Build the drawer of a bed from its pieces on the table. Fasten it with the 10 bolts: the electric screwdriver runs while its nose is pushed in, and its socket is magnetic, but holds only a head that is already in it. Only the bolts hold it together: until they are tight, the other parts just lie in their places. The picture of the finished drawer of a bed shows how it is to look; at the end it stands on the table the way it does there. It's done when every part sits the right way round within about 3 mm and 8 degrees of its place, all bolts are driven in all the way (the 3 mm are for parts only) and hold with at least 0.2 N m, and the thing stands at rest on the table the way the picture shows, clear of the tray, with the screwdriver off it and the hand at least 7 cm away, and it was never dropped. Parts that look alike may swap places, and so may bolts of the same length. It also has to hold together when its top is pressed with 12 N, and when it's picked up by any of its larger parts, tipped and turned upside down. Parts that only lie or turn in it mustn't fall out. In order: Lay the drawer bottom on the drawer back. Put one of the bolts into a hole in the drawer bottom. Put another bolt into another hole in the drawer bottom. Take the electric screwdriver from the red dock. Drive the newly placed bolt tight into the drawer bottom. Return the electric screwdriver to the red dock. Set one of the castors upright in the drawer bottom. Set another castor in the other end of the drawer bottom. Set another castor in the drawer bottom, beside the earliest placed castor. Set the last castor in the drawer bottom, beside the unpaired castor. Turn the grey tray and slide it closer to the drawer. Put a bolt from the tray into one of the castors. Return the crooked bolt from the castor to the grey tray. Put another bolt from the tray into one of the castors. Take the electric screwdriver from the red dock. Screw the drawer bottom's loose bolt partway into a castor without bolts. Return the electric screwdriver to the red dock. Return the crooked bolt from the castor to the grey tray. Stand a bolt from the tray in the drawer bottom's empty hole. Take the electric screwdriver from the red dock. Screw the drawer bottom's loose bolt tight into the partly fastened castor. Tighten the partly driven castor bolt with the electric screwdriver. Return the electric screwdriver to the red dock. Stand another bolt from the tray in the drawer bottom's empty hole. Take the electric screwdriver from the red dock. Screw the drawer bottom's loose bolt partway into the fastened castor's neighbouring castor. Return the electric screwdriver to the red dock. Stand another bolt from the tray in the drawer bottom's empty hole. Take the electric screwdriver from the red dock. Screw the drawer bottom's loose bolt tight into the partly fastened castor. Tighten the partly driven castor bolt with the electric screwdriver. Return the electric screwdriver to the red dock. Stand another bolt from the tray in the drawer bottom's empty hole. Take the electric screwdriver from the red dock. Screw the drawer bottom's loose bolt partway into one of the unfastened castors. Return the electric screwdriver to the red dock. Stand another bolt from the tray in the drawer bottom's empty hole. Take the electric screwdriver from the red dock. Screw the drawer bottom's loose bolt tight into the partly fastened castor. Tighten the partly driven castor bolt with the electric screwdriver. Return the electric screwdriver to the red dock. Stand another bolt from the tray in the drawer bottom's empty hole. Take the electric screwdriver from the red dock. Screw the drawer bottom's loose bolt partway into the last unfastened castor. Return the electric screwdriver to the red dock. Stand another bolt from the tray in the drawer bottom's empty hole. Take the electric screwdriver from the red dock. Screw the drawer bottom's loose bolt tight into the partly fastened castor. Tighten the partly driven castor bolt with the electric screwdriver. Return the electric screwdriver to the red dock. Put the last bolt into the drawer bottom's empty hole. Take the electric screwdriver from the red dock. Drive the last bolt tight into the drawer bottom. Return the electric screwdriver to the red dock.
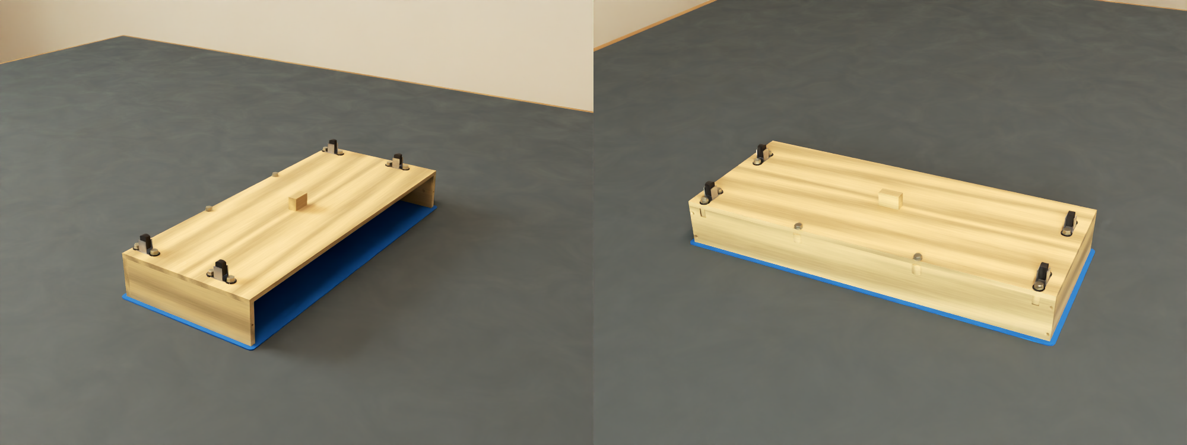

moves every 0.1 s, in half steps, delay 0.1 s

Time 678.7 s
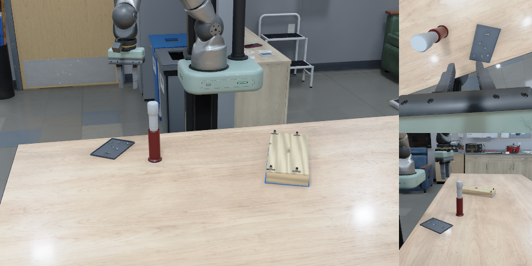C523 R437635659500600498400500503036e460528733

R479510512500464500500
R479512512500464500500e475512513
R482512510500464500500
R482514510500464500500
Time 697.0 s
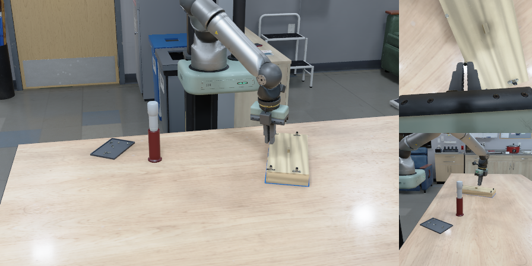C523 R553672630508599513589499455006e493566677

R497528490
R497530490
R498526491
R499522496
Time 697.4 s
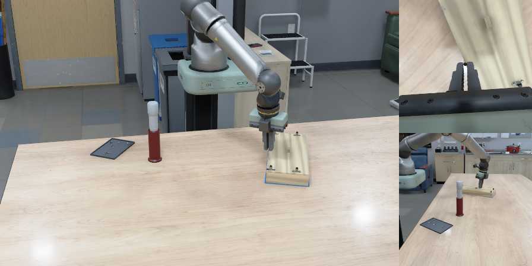C523 R553678628508599514589499455006e494571674

R499518498
R500512500
R500508500
R499508498
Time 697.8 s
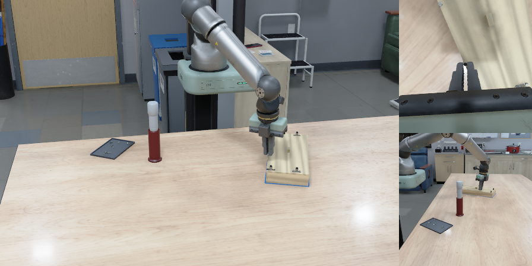C523 R553681628508599513589499455006e495573674

R499510498
hold
hold
hold
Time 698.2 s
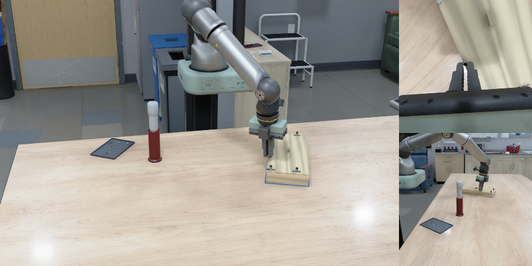C523 R552683628508599513589499455006e495574673

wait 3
R500502500
R498506501
R500506500
R500504500
hold
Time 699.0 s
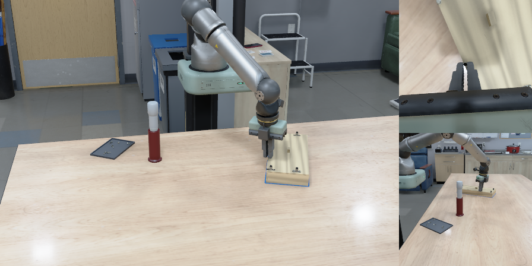C523 R552683628508599513589499455006e495574673

hold
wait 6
R500502500500500500514
R500502500500500500505
hold
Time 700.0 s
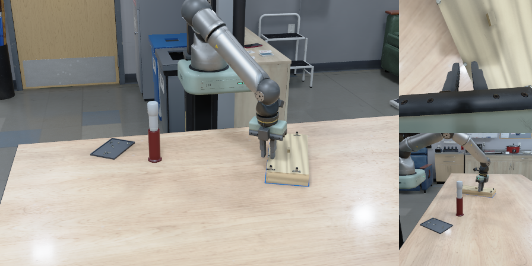C523 R552684628508599513589499454011e495574673

R500500500
hold
hold
hold
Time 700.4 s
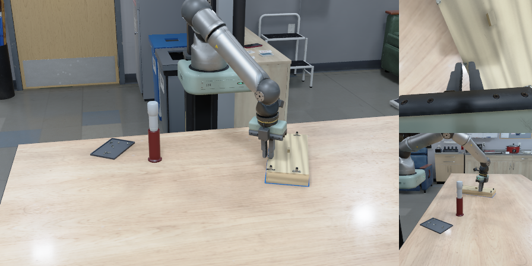C523 R552684628508599513589499454011e495574673

hold
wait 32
R500496500
R498478501
R491460502500504500540
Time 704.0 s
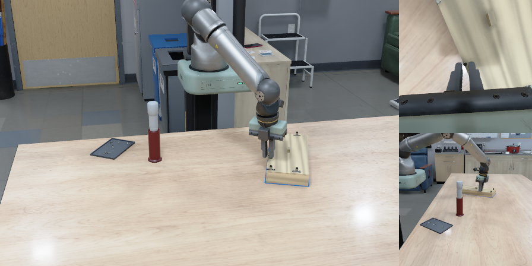C523 R552683628508599513589499454011e495574673

R474446506498510501540
R454442510498518501540
R439446511498528501513
R434456511498532501500
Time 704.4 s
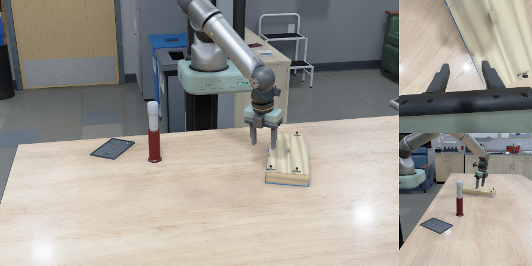C523 R545671629509599511584499445060e488561680

R435462512500534503500
R435464512498534504500
R432466512498534504500e467458538
R431468513500534503500
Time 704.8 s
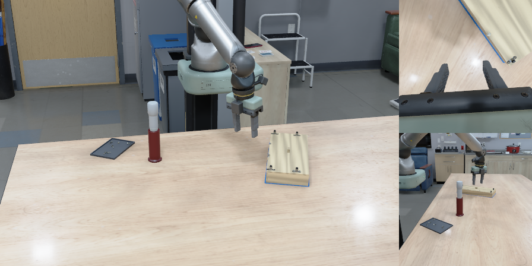C523 R530663632509599507567499426060e480551689

R429472512500534503500
R429472512498534504500
R429472514498534504500
R427472516500534503500
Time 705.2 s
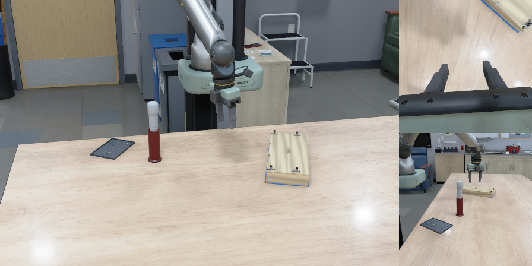C523 R514656634508600503545499411060e475542698

R429470514500534503500
R429468514500534503500
R429468514501532504500
R426470514501534504500
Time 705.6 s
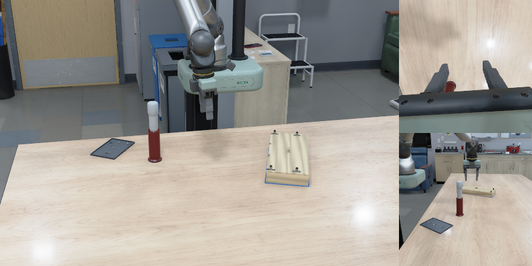C523 R498649638507600501520500402060e472535707

R429470514501534504500
R429470514501534504500
R429470514501534504500
R429470514501534504500
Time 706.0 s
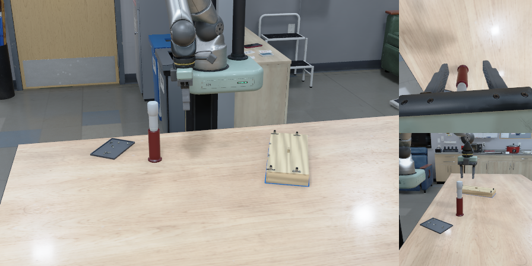C523 R482642641504600500494500400060e471530715

R426472514501532504500
R423474514500530503500
R428478513501522502500
R441488513501514502500
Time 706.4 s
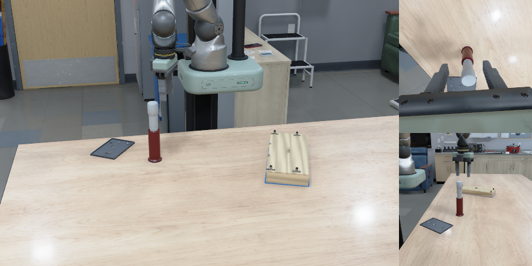C523 R466636644501600500470500405060e470528721

R460502507e482506507
R478510505
R491510502
hold
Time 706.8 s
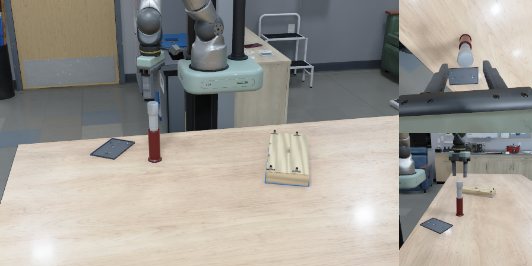C523 R458637646501600500466500406060e467529721

hold
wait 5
R500504500500500500496
R500520500
R500540500
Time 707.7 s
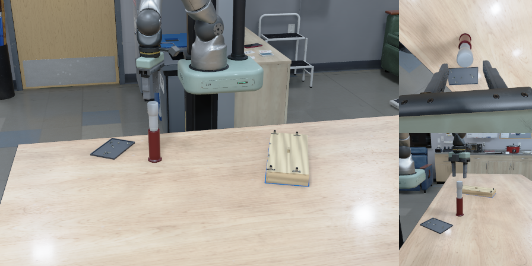C523 R458638646501600500466500406056e466530721

R503560500
R506570501
R504570502
R503562500
